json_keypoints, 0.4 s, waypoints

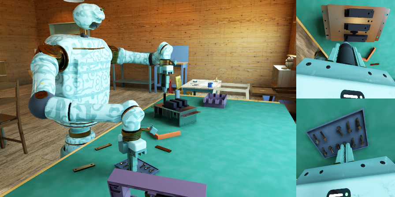R 533 -321 17, 0 1 -100, 89 -46 -1, 4. L 440 267 218, 0 0 -100, 80 -60 0, 37. Base. Camera 880 -937 445, -40 88 -23, 91 41 -1
{"right": {"points": [533.0, -321.8, 136.6, 522.2, -315.3, 16.7, 543.1, -326.2, 16.5]}, "left": {"points": [439.7, 268.0, 338.3, 462.5, 250.2, 218.3, 416.7, 284.6, 218.2]}, "base": [0.0, 0.0, 0.000]}

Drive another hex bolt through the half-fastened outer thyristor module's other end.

{"right": {"points": [533.1, -322.2, 136.3, 524.6, -315.8, 16.3, 542.3, -325.3, 16.2]}, "left": {"points": [440.2, 269.2, 332.4, 459.2, 254.4, 212.4, 421.0, 282.4, 212.3]}, "base": [-0.2, -0.3, 0.000]}
